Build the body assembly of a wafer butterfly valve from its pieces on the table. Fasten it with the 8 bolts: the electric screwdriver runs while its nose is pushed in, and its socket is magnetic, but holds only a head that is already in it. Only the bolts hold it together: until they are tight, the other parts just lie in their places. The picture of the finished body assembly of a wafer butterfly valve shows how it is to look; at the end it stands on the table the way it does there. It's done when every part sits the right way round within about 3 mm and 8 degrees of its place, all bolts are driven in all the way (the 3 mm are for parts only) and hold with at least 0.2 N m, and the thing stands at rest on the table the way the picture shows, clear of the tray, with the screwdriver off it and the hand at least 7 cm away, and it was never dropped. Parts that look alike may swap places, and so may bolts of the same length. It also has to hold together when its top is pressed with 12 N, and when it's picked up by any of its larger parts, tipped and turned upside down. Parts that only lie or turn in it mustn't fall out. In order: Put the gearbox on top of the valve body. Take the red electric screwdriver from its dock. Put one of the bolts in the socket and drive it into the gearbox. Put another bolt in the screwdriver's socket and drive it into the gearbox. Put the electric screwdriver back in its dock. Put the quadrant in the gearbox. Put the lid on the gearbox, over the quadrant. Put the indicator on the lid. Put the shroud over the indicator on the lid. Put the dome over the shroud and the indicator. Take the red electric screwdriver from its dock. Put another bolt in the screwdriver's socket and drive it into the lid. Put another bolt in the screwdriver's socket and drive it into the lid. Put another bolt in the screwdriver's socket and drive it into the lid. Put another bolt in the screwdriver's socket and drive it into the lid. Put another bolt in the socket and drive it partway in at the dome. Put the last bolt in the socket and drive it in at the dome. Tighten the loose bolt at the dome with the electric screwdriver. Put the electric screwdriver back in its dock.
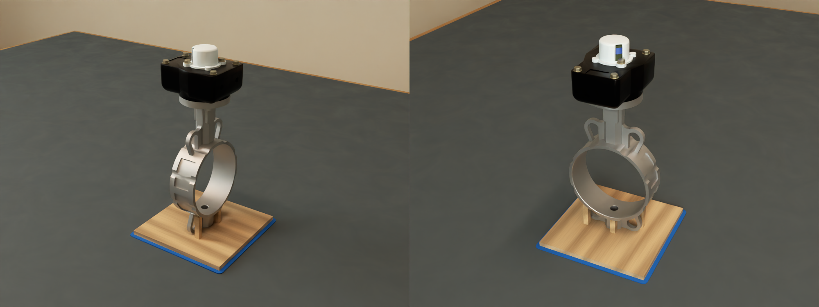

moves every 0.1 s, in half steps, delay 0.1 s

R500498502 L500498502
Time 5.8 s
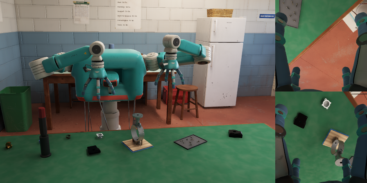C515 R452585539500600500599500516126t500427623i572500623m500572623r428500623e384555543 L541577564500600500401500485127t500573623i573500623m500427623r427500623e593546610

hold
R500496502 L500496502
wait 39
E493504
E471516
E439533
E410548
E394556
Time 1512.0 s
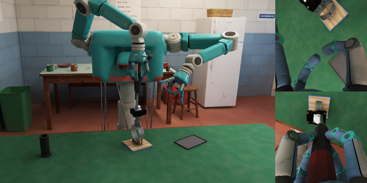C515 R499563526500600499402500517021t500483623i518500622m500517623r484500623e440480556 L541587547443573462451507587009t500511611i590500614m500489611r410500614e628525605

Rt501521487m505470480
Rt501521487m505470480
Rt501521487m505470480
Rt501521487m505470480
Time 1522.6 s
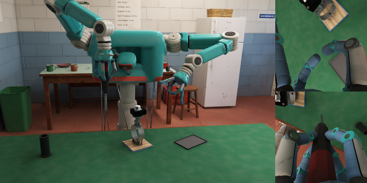C515 R461562518501600499400501508021t500483623i518500622m500517623r484500623e403479553 L541587547443573462451507587009t500511611i590500614m500489611r410500614e628525605

R402516477502492500500t501521487m505470480
R401514481500494500500t501521487m505470480
R399512479498494500500t501521487m505470480e436516519
R397514478500492500500t501521487m505470480
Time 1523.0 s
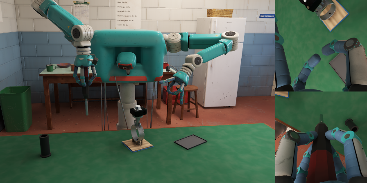C515 R439566513501600500400501502021t500483623i518500622m500517623r484500623e387483555 L541587547443573462451507587009t500511611i590500614m500489611r410500614e628525605

R398512473500492500500t501521487m505470480
R399514471500494502500t501521487m505470480r529500480
R402516475500492502500t501521487m505470480e458522516
R403520481500492500500t501521487m505470480
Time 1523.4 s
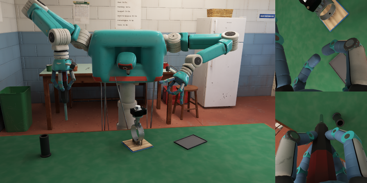C515 R417571507501600500400501497021t500483623i518500622m500517623r484500623e375488559 L541587547443573462451507587009t500511611i590500614m500489611r410500614e628525605

R410526483500494500500t501521487m505470480
R420532486498494500500t501521487m505470480
R452538490t501521487m505470480
R481538495t501521487m505470480e491530494
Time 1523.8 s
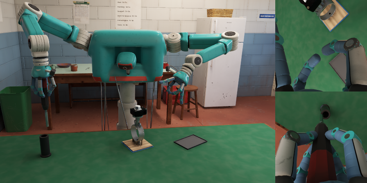C515 R396579502501600500400501491021t500483623i518500622m500517623r484500623e366496562 L541587547443573462451507587009t500511611i590500614m500489611r410500614e628525605

R498522500t501521487m505470480
R500504502t501521487m505470480
Rt501521487m505470480
Rt501521487m505470480
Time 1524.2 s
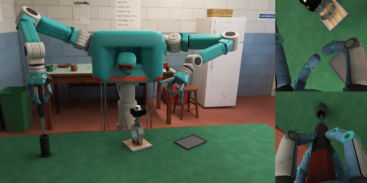C515 R395584502501600500400501491021t500483623i518500622m500517623r484500623e366499561 L541587547443573462451507587009t500511611i590500614m500489611r410500614e628525605

Rt501521487m505470480
Rt501521487m505470480
Rt501521487m505470480
Rt501521487m505470480
Rt501521487m505470480
Rt501521487m505470480
Rt501521487m505470480r529499480
Rt501521487m504470480r529499480
Rt501521487i469499479m504470480r529499480
Rt501521487i469499479m504470480r529499480
Rt501521487i469499479m504470480r529499480
Rt501521487i469499479m504470480r529499480
Rt501521488i469499479m504470480r529499480
Rt501521488i469499479m504470480r529499480
Rt501521487i469499479m504470480r529499480
Rt501521487i469499479m504470480r529499480
Rt501521487i469499479m504470480r529499480
Rt501521487i469499479m504470480
Rt501521487i469499479m504470480
Rt501521487i469499479m504470480
Rt501521487i469499479m504470480
